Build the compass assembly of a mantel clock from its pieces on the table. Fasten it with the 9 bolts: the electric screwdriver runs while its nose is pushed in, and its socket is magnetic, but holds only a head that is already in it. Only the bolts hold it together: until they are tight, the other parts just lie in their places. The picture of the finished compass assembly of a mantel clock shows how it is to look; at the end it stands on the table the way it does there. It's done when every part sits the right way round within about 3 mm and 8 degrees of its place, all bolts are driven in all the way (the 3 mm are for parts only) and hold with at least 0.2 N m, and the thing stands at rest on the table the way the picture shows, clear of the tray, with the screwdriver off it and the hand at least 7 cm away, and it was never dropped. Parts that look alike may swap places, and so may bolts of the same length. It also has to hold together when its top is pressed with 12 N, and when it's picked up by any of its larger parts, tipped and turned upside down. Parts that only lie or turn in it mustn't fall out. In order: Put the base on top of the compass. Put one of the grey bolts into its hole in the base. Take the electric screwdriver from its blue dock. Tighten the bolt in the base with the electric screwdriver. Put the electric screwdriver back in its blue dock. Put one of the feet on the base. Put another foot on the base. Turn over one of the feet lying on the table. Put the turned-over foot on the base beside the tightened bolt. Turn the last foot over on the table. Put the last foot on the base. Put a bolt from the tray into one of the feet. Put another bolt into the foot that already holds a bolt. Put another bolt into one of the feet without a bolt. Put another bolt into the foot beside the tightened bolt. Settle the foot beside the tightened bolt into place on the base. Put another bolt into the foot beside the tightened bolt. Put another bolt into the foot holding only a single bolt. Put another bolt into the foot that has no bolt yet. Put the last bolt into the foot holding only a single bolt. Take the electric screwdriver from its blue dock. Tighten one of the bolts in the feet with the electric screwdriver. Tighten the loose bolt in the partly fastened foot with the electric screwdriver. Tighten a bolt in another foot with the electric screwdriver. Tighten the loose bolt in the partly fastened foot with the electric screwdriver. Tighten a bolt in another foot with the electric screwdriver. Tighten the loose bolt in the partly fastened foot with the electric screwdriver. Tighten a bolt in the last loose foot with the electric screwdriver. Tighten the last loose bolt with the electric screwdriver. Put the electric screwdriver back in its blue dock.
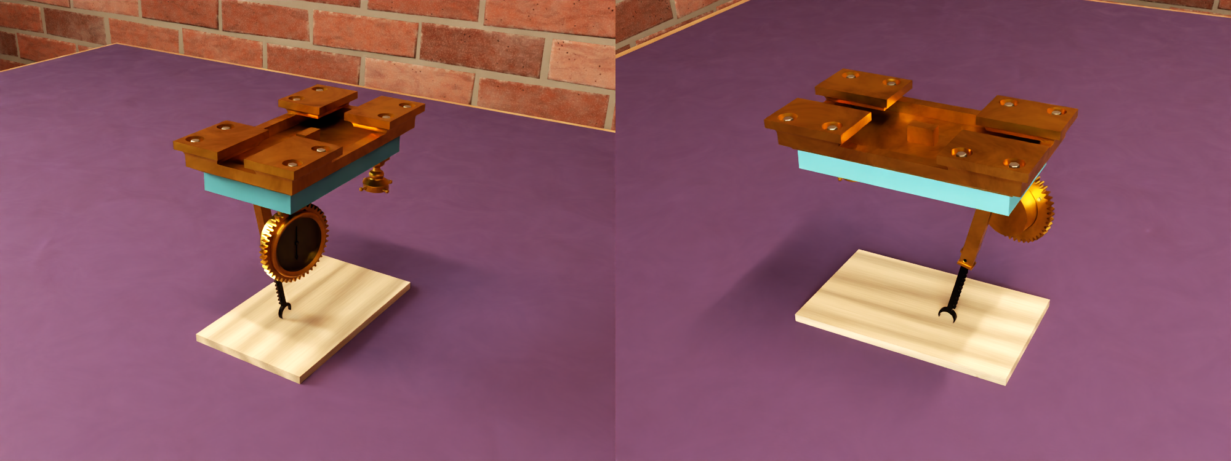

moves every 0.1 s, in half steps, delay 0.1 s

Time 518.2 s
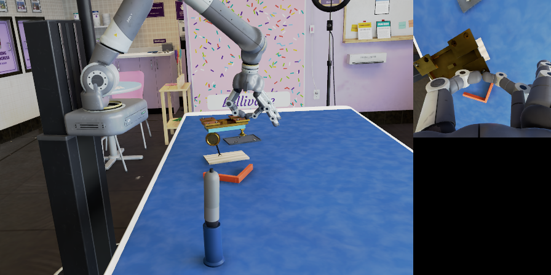C517 R530585593489598516596515475005t500485658i530620661m500513660r470619661e457461590

Ri500504497r500505497
hold
Ri500501499
hold
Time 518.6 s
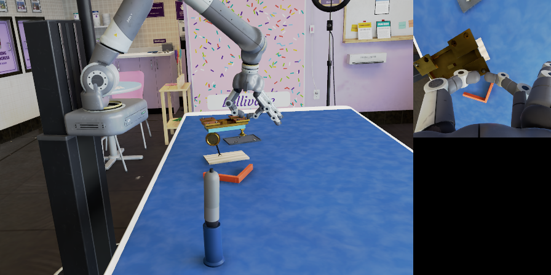C517 R530585593489598516596515475007t500484657i530623658m500514660r470624657e457461590

Rr500501499
Ri500502498
hold
hold
